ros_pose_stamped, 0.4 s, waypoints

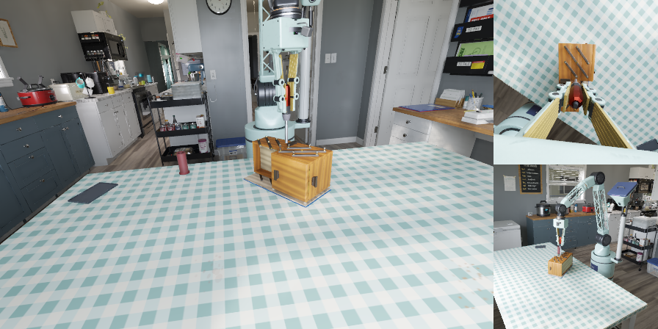R 556 -46 302, 0 1 -100, 50 -87 -1, 27. Base. Camera 1327 -249 430, -92 7 -39, 10 99 -6
pose: {position: {x: 0.5556, y: -0.0462, z: 0.3019}, orientation: {x: -0.966, y: -0.259, z: -0.002, w: 0.005}}
gripper: {position: 0.0270}
base: {forward: 0.0000, left: 0.0000, turn_left: 0.000}

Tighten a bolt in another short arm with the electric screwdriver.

pose: {position: {x: 0.5613, y: -0.0430, z: 0.3020}, orientation: {x: -0.966, y: -0.260, z: -0.002, w: 0.006}}
gripper: {position: 0.0005}
base: {forward: 0.0000, left: 0.0004, turn_left: 0.000}
